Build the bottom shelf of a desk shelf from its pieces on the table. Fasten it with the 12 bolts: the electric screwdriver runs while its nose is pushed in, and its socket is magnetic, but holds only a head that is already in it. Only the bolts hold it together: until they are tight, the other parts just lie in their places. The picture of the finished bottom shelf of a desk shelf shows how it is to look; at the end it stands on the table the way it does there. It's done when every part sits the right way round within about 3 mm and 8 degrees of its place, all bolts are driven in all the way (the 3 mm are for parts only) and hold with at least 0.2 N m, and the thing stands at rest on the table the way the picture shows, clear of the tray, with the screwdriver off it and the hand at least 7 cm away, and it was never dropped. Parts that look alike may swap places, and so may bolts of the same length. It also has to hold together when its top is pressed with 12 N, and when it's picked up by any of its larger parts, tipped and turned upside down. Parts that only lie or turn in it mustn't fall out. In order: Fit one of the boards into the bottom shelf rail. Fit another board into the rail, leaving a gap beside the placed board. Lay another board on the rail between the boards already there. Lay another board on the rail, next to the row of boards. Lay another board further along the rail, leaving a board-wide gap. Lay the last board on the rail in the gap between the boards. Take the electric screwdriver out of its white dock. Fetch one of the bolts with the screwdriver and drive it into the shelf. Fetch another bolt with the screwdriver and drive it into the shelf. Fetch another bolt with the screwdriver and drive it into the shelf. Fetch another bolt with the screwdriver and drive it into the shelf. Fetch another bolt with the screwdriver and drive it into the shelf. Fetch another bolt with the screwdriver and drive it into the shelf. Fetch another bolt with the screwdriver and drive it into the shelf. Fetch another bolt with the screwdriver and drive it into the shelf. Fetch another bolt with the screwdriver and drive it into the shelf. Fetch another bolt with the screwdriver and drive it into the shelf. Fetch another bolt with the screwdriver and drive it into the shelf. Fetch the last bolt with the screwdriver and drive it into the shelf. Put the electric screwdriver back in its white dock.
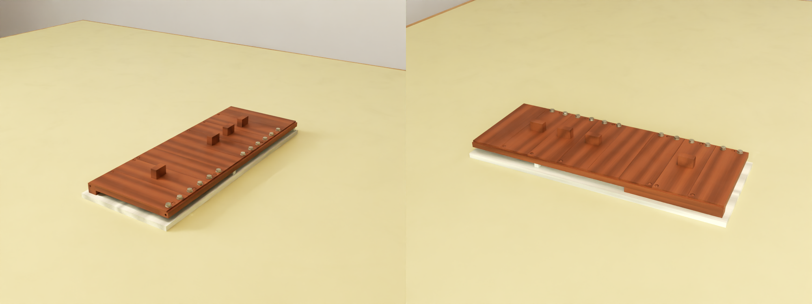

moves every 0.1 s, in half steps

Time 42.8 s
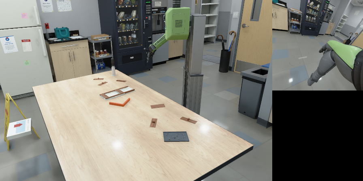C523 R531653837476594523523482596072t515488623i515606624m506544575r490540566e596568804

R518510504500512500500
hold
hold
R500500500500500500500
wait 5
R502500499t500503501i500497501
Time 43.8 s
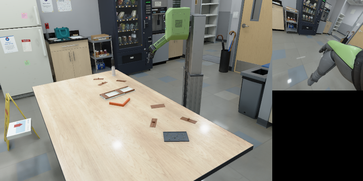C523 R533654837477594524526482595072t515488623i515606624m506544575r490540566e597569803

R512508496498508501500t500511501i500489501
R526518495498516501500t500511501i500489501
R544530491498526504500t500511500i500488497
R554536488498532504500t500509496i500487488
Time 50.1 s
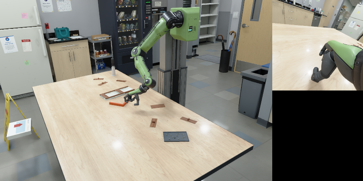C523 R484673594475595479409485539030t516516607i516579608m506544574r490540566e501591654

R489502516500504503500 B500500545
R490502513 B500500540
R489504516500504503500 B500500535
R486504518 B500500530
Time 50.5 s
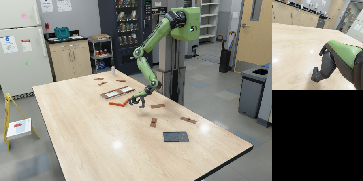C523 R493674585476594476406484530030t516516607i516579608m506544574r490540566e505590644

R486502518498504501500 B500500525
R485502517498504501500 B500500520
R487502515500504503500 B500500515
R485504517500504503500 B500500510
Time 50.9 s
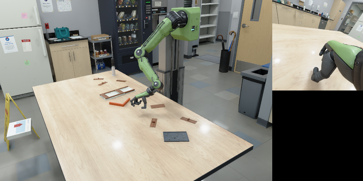C523 R496674583475594475406483528030t516516607i516579608m506544574r490540566e506589641

R485504517500504503500
R485504517498504501500 B504500501
R488502514498504501500 B510500499
R493502511 B519500499
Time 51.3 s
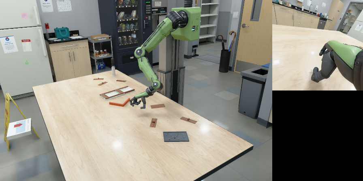C523 R494675584473593474406482530030t516516607i516579608m506544574r490540566e507588640

R498500501501502502500 B527500500
B535500500
B542500500
B549500500
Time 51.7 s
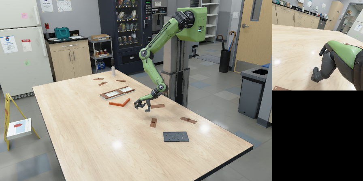C523 R502675574473593475407481531030t516516607i516579608m506544574r490540566e515588629

B555500500
R502500499 B560500500
B565500500
B568500500
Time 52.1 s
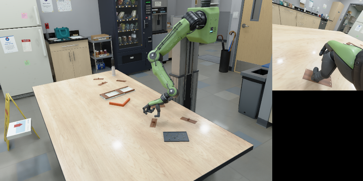C523 R519675551473593475407481531030t516516607i516579608m506544574r490540566e530588609

B571500500
B573500501
R502500499 B574500501
B573500501
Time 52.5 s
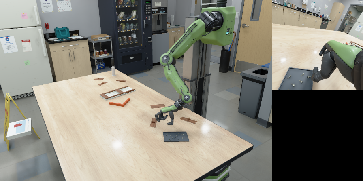C523 R538675526473593475407481530030t516516607i516579608m506544574r490540566e548588584

B572500500
R500500503 B570500500
B568500500
B564500500
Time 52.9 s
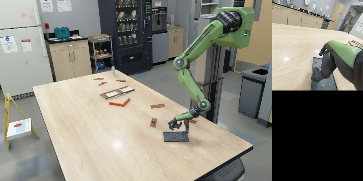C523 R555675503473593475407481530030t516516607i516579608m506544574r490540566e566589560

B558500500
B552500500
B546500500
B539500500
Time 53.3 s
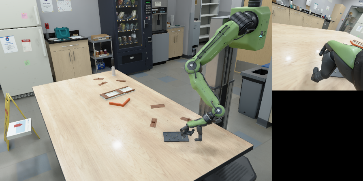C523 R568675485473593475407481530030t516516607i516579608m506544574r490540566e579589542

B532500500
B524500500
B516500500
hold
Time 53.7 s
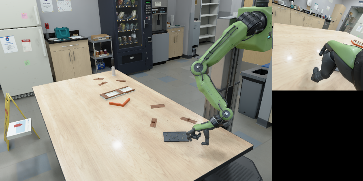C523 R573675478473593475407481530030t516516607i516579608m506544574r490540566e586589534

B501500497
R492500509 B499500489
R484502518498504501500 B500500479
R478504527498506504500 B500500469
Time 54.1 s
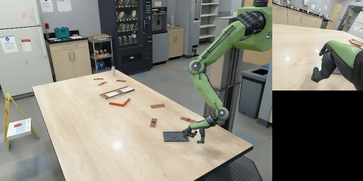C523 R567675485471592476409480536030t516516607i516579608m506544574r490540566e584588537

R478506530498506504500 B500500460
R477506533497506502500 B500500452
R477504536497506502500 B500500444
R481504535500506503500 B500500437
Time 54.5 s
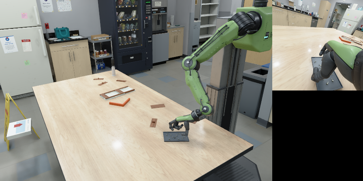C523 R550676508464592481418479553030t516516607i516579608m506544574r490540566e578587552

R485504532500506503500 B500500431
R489502529500506503500 B500500426
R491502525 B500500422
R494502522498504501500 B500500419
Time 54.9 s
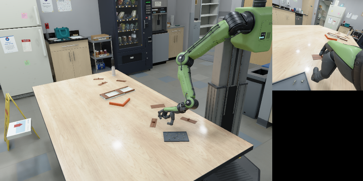C523 R536677542459591491434478572030t516516607i516579608m506544574r490540566e574586575

R496502518 B500500417
R498500514 B500500415
R500500510501502502500 B500500415
B500500417
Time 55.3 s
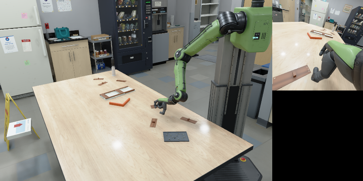C523 R531678579458591502455478587030t516516607i516579608m506544574r490540566e576585600

R500500497500500500500 B500500419
R499498493 B500500423
R497496487500498500500 B500500427
R496496482500496497500 B500500433
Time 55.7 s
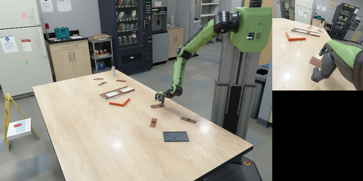C523 R533677609459591510474478594030t516516607i516579608m506544574r490540566e582585620

R496496478 B500500439
R492496473499496498500 B500500447
R489496470499496498500 B500500455
R487496467499494498500 B500500463
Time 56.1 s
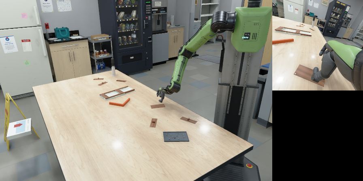C523 R537677623462591514485479597030t516516607i516579608m506544574r490540566e589586632

R487494464499494496500 B500500472
R486494463499494496500 B500500482
R485494461498494497500 B500500492
R484494459498494497500
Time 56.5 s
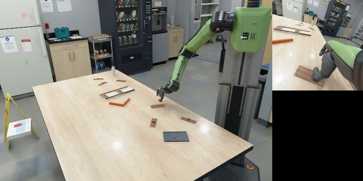C523 R536676622464592513485480597030t516516607i516579608m506544574r490540566e590588634

R487494467498494497500
R491496479
R497498490
hold
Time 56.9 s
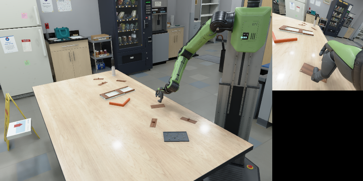C523 R534675617465593512482481597030t516516607i516579608m506544574r490540566e589588632

hold
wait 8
R500508500499500498500
R498518501498500497500
R498526501498502497500
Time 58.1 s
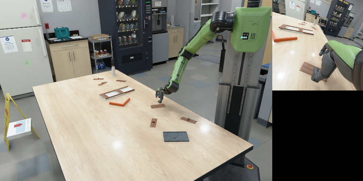C523 R534676617465593511482482597030t516516607i516579608m506544574r490540566e589589632

R499524498499502496500
R500516497
R502506499499500498500
R501502502
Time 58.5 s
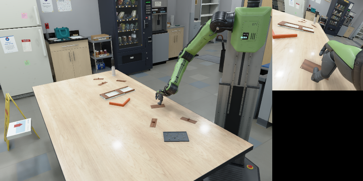C523 R534680617468594511483483597030t516516607i516579608m506544574r490540566e590592629

hold
hold
hold
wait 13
R502514499500502497500
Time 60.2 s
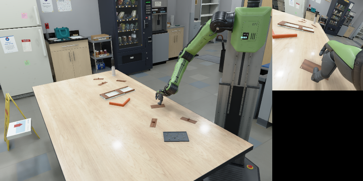C523 R534681617468594510483483597030t516516607i516579608m506544574r490540566e590591630

R503536498501502492500
R504544495501502489500
R502534496501502492500
R502522499501502494500
